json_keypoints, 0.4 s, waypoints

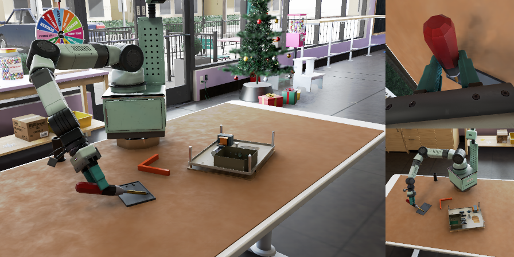R 586 -60 66, 32 47 -82, -64 -53 -56, 31. Camera 1654 178 572, -95 4 -30, 5 100 -2
{"arm": {"points": [547.7, -116.9, 165.0, 602.4, -46.7, 80.5, 570.0, -73.9, 52.3]}}

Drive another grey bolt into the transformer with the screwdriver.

{"arm": {"points": [546.3, -115.3, 162.9, 591.2, -53.2, 70.1, 578.4, -63.8, 58.9]}}
